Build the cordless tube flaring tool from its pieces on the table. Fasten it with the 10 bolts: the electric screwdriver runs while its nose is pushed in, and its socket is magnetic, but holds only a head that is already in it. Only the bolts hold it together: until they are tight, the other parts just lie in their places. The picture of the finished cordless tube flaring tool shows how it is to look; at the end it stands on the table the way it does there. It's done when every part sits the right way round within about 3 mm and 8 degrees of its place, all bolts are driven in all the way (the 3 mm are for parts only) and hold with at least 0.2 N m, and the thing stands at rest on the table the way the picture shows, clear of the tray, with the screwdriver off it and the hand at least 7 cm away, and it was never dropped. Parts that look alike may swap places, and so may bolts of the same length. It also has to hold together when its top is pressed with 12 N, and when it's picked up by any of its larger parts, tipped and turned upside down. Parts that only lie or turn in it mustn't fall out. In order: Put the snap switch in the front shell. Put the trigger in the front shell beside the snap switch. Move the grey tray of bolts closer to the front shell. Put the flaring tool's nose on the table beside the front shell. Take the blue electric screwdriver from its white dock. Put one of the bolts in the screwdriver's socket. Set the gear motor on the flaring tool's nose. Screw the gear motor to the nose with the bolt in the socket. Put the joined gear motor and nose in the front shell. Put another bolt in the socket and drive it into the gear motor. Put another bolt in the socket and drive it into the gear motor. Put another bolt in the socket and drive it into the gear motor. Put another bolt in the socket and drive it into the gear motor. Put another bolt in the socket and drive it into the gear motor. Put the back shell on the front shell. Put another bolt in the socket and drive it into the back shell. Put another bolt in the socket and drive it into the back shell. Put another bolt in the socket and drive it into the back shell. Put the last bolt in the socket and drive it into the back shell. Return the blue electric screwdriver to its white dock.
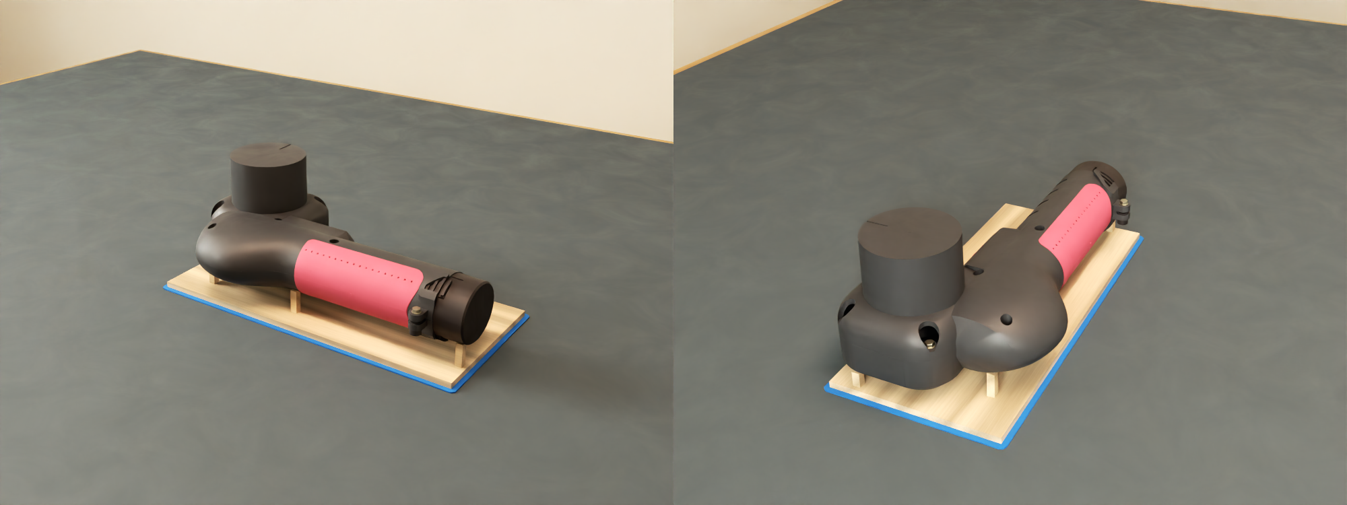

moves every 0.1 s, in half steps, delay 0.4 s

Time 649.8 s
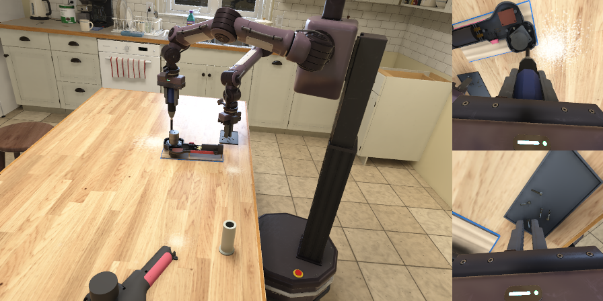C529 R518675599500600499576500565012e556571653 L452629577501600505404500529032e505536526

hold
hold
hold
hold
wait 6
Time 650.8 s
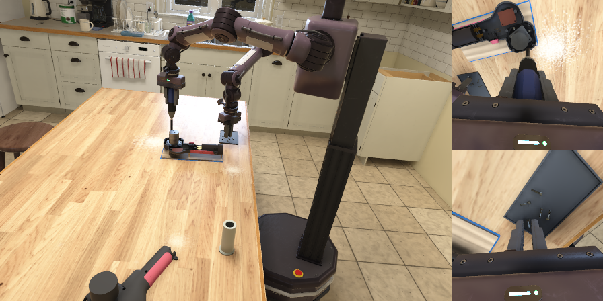C529 R518675599500600499576500565012e556571653 L452629577501600505404500529032e505536526

hold
hold
hold
hold
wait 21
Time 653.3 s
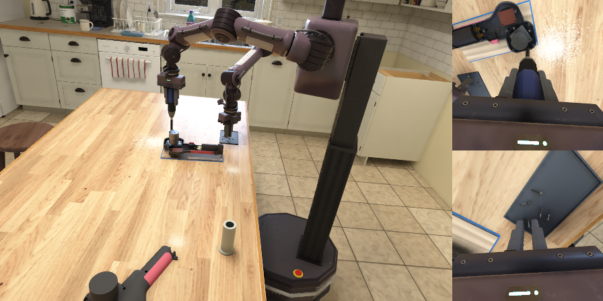C529 R518675599500600499576500565012e556571653 L452629577501600505404500529032e505536526

hold
hold
hold
hold
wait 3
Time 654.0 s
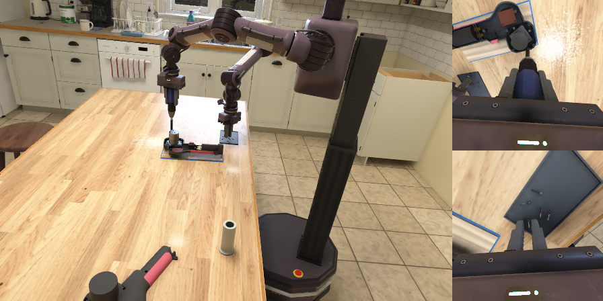C529 R518675599500600499576500565012e556571653 L452629577501600505404500529032e505536526

hold
R504502499 L504498499
R504512501 L506504497
R504520501 L507512495
R504522501 L505512495
R502518500 L504508499
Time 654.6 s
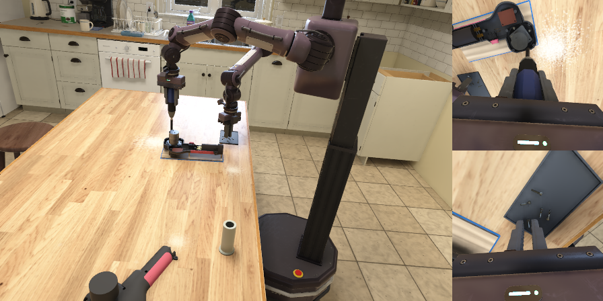C529 R518675599500600499576500565012e556571653 L452629577501600505404500529032e505536526

R502516500 L502502500
R502512502
L504496497
R502502502500498500488 L506496497
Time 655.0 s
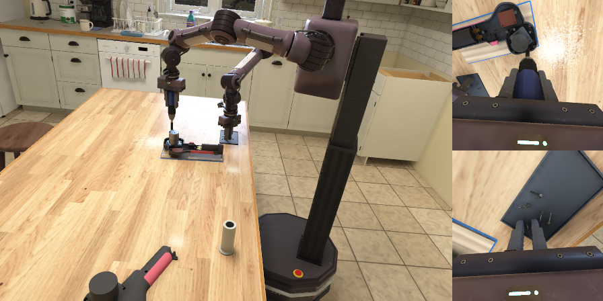C529 R519680600500600499576500565012e557573652 L452632577501600505404500529032e505537526

L508498497
L508498499
L505496503
L503496506
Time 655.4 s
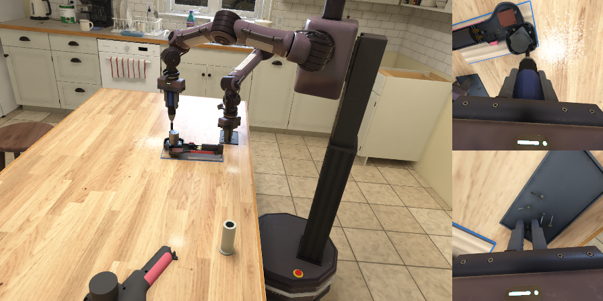C529 R519681600500600499576500565012e557574651 L452633577501600505404500529032e505538526

L501496504
L498496500
L499496496
R502498502 L503496493
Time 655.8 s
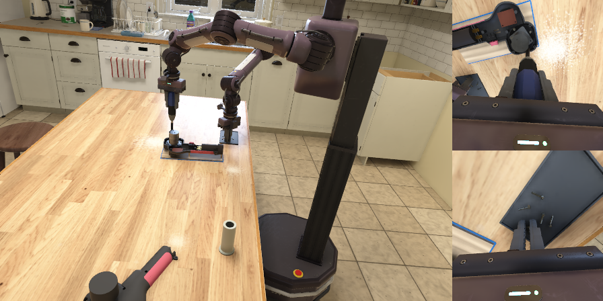C529 R518681600500600499576500566006e557574651 L452633577501600505404500529032e505537525

R502490502 L505496495
R499484506 L508496497
R494488513 L508496501
R493496518 L507494503
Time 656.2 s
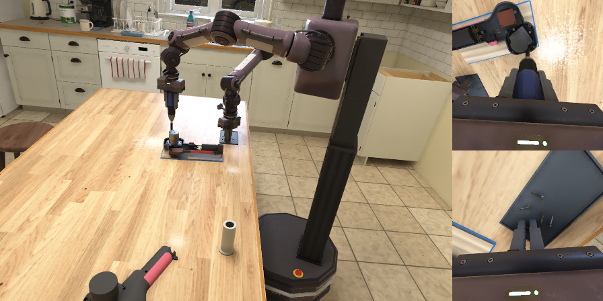C529 R518681600501600499576500566006e557574651 L452633577502600505404500529032e505538527

R496506511 L505496505
R501510504500500500515 L501496504
R502508500502500500505 L500498498
R502502500
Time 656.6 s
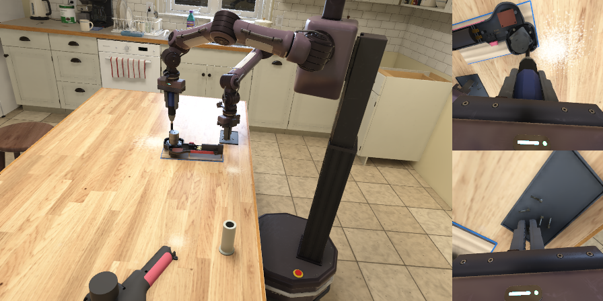C529 R517680602501600499576500565006e557573653 L452633577501600505404500529032e505538525

L505496495
L505496495
L504498499500500502500
R504498499
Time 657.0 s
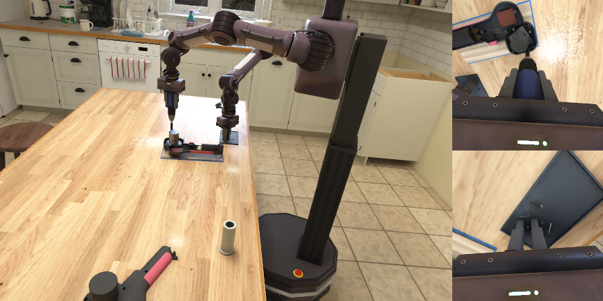C529 R517681603501600500576500565018e557573652 L452633577502600504404500529032e505538527

R509496492 L504498501
R514496487
R514500487
R512504490
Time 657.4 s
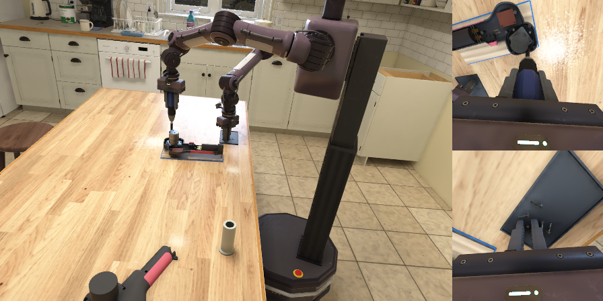C529 R517681602501600500576499565011e557573652 L452634577501600505404500529032e505538526

hold
R506500497498500500500
hold
hold
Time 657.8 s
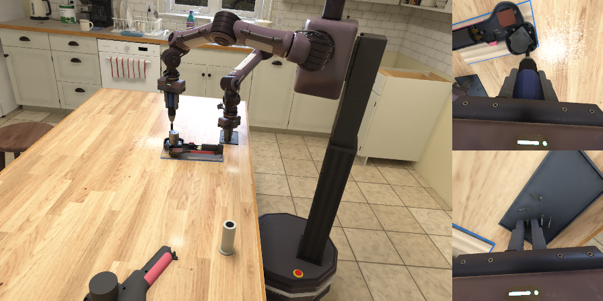C529 R519681600501600500576499565011e557574652 L452634577501600505404500529032e505538526

R502500500500500500489
hold
hold
hold
hold
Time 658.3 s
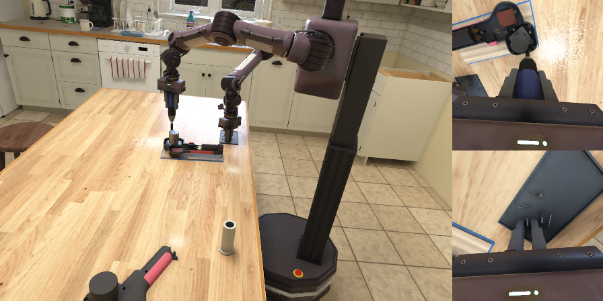C529 R519681600500600499576500565011e557574652 L452634577501600505404500529032e505538526

hold
hold
hold
hold
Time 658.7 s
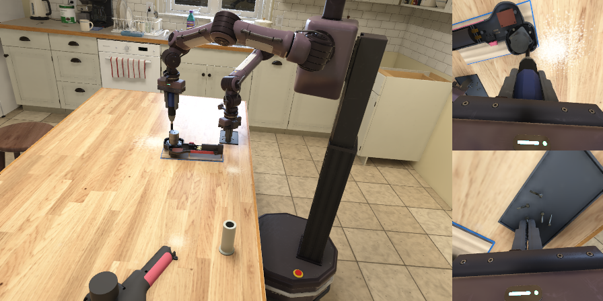C529 R519681599500600499576500565002e557574652 L452634577501600505404500529032e505538526

hold
hold
hold
hold
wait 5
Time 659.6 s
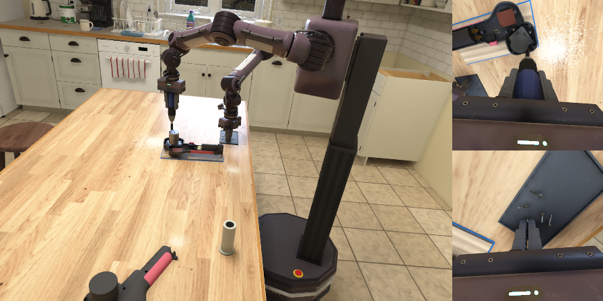C529 R519681599501600499576500565002e557574652 L452634577501600505404500529032e505538526

hold
hold
hold
hold
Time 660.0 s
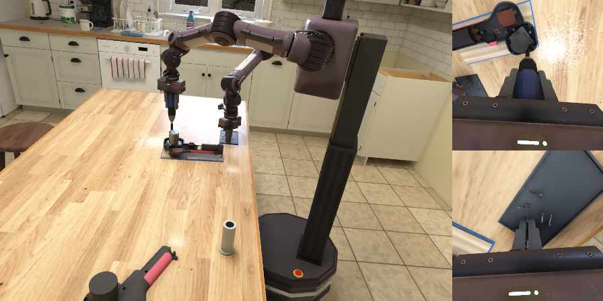C529 R519681599501600499576500565002e557574652 L452634577501600505404500529032e505538526

hold
hold
hold
hold
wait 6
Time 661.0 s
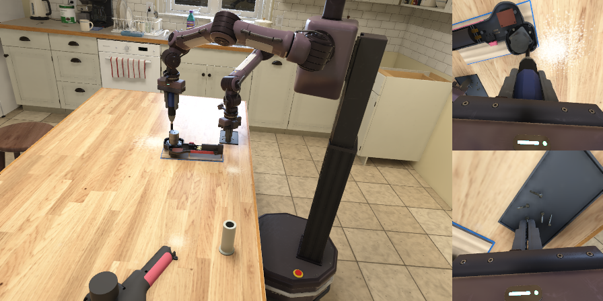C529 R519681599501600499576500565002e557574652 L452634577501600505404500529032e505538526

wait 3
L504500499
L504506499
L504510499
L504510499
L504514499
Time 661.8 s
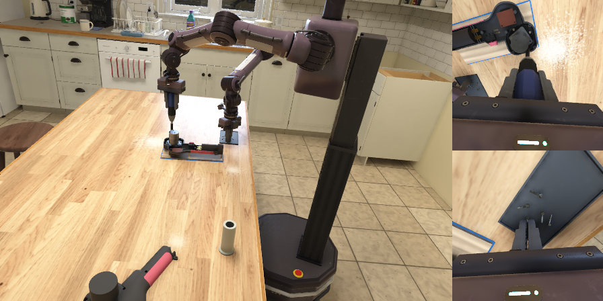C529 R519681599501600499576500565002e557574652 L452634577501600505404500529032e505538526

L502514500
L502514500
L504514497
L504516497
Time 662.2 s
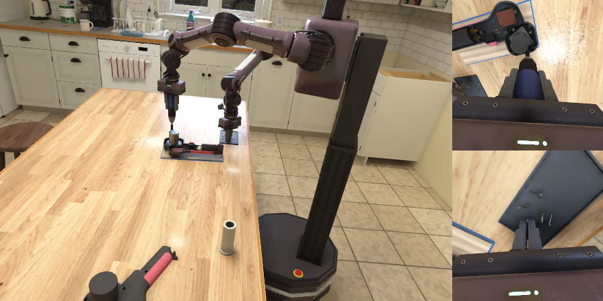C529 R519681599500600499576500565002e557574652 L452635577501600505404500529032e505539526

hold
L502518498
hold
L504518499
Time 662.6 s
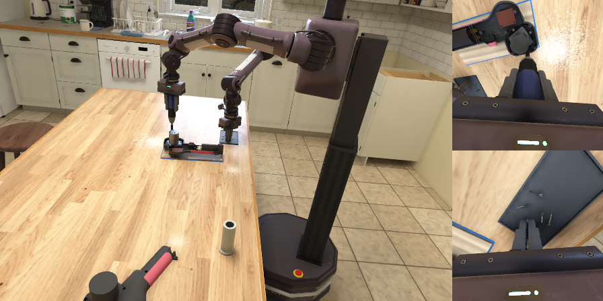C529 R519681600500600499576500565002e557574651 L452636577501600505404500529032e505540527

hold
hold
L504520497
hold
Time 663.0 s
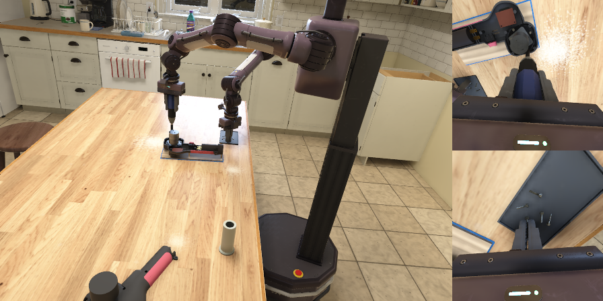C529 R519681600500600499576500565002e557574651 L452636577502600505404500529032e505540527

L504518497
hold
hold
hold
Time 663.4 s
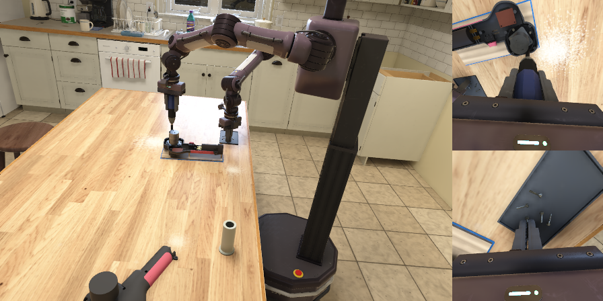C529 R519681600500600499576500565002e557574651 L452636577501600505404500529032e505541527

L504518499
hold
L504520497
hold
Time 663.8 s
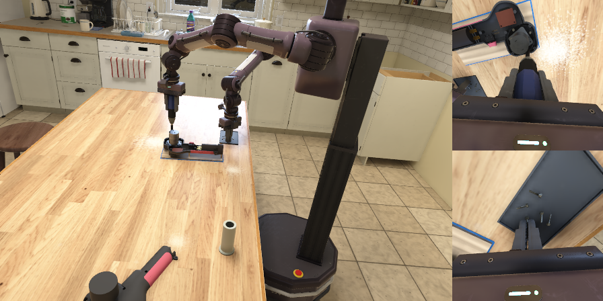C529 R519681600500600499576500565002e557574651 L452636577501600505404500529032e505541527

hold
hold
hold
hold
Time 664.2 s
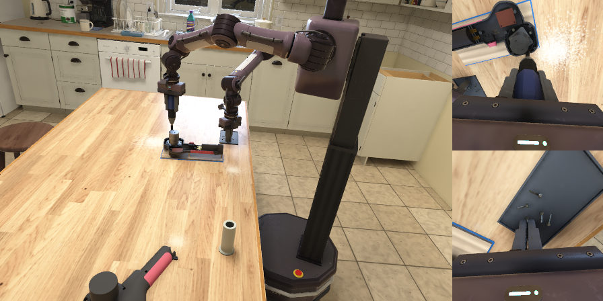C529 R519681600500600499576500565002e557574651 L452637577501600505404500529032e505541527

hold
hold
L504520499
hold
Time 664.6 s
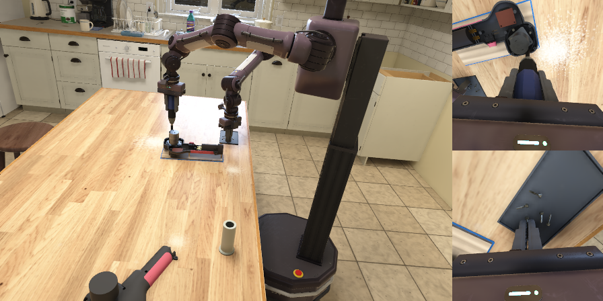C529 R519681600500600499576500565002e557574651 L452637577501600505404500529032e505541527

hold
hold
hold
hold
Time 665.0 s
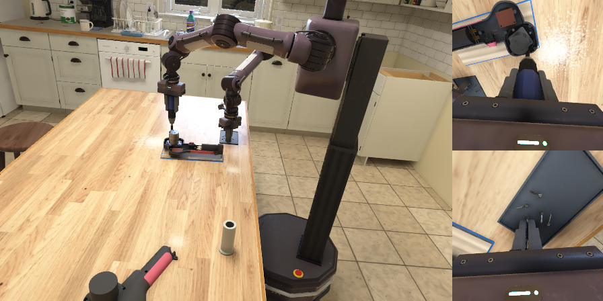C529 R519681600500600499576500565002e557574651 L452637577501600505404500529032e505541527

hold
hold
L504518497
L504520497
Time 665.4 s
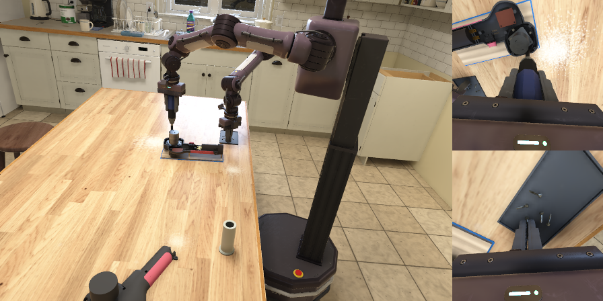C529 R519681600500600499576500565002e557574651 L452637577501600505404500529032e505541528

hold
hold
hold
hold
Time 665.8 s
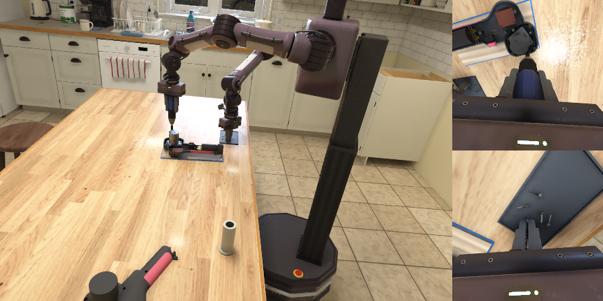C529 R519681600500600499576500565002e557574651 L452637577501600505404500529032e505541527

hold
hold
hold
hold
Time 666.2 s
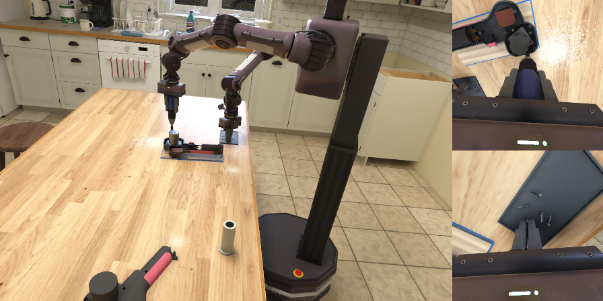C529 R519681600500600499576500565002e557574651 L452637577501600505404500529032e505541528

hold
hold
hold
Le499620492
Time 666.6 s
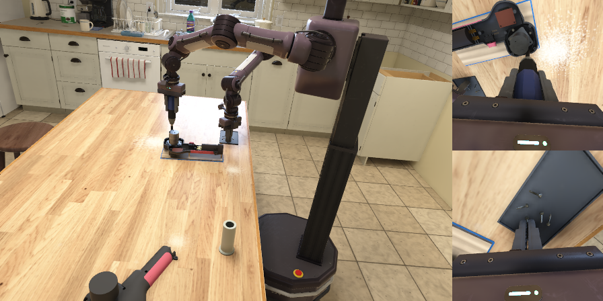C529 R519681600500600499576500565002e557574651 L452638577501600505404500529032e505541527

hold
hold
hold
R502500500
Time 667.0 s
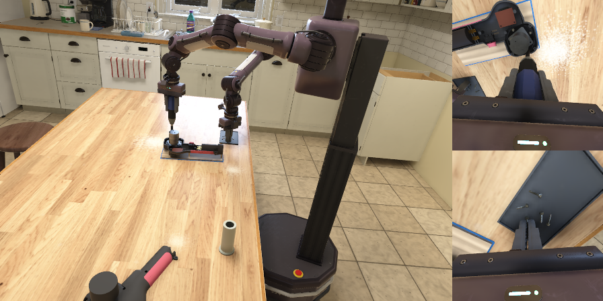C529 R519681600500600499576500565002e557574651 L452638577501600505404500529032e505541527

hold
hold
hold
hold
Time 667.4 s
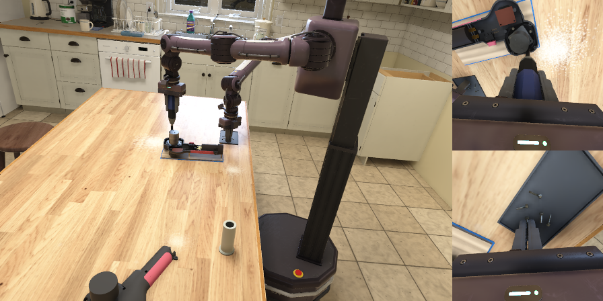C529 R519681600500600499576500565002e557574652 L452638578502600505404500529032e504555526

hold
hold
hold
hold
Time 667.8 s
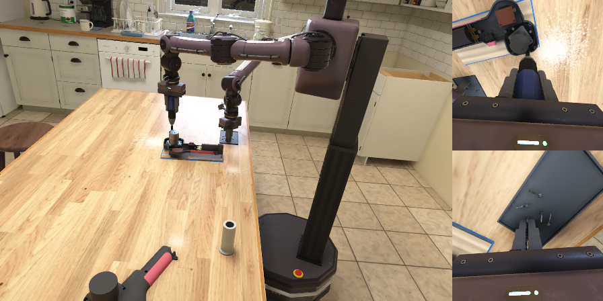C529 R519681600500600499576500565002e557574651 L452638577502600506404500529032e504555526

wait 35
L501516496
R500488500 L501506496
R500472500500498500500 L501492496e499486504
R494458499491486508500 L499472496
R489454496482470515500 L502456500e499466506
R485464497474456525500 L512434508500510502500e501450508
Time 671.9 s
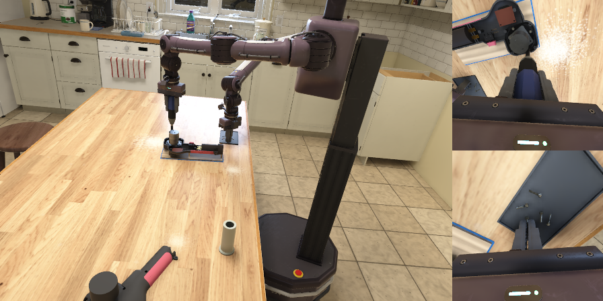C529 R520681600500600499576500565002e557574651 L452638577502600506404500529032e504555526

R483478495469448534500e544482567 L522422512502526500500e503440506
R479486496471444542500 L540440509506554499500e503434485
R477486496474444545500 L561468499509580496500e506438466
R473480495477446551500 L570476494511590496500
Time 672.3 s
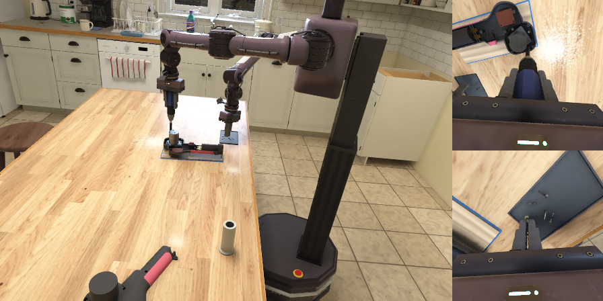C529 R517673599493599490564512576002e559569658 L451631577501600505405500530032e504550525

R477482494479448554500e545504535 L572480493514592498500e505466460
R477484494482452558500 L569478498518594499500
R475484498483456562500 L569478498518594501500
R478484500485460566500 L569478498521592502500
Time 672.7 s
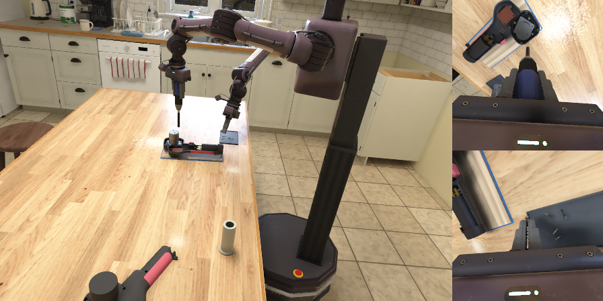C529 R512669598473589463519543588002e570567672 L461620579506599509429498570032e504536519

R480482500490464569500 L569480498521590502500
R479480498492468570500 L562486497521582504500
R480480500492472570500 L554496496521570504500
R479478498495478572500 L534512498513542502500
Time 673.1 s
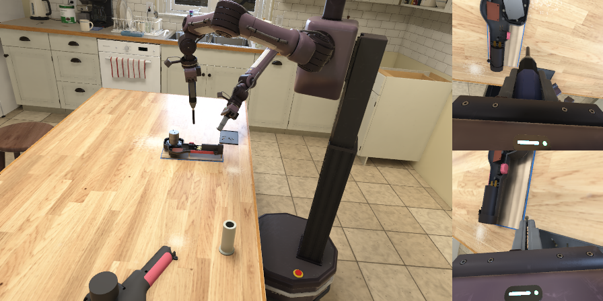C529 R506665597456566439466550580002e579569678 L476616579514598514493486599032e506529508

R479480494497484572500 L512522500504514501500
R472490479497492551500 L502516500
R464500460497496529500e470548446
R468502457499498514500 L502498498500500500500
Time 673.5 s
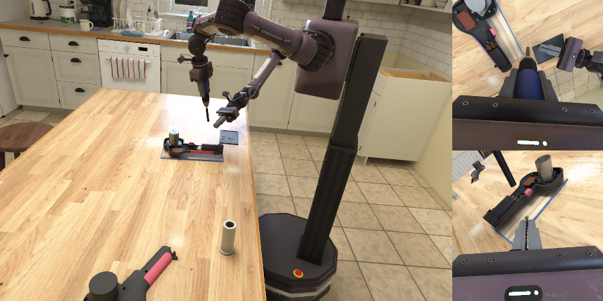C529 R501661597445535424428525564002e582577677 L489615578521596519548473583032e508526500

R478504467
R491502485
R499500496
hold
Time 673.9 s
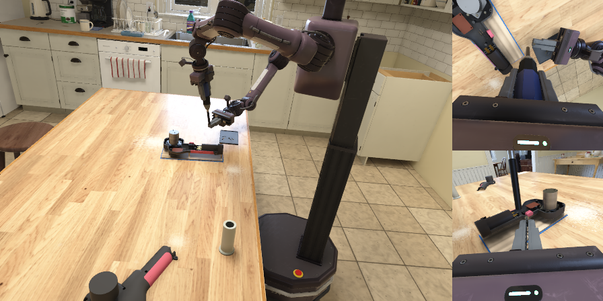C529 R494659591442514420419500559002e580588669 L489618579521596519550473582032e507528500

hold
hold
hold
hold
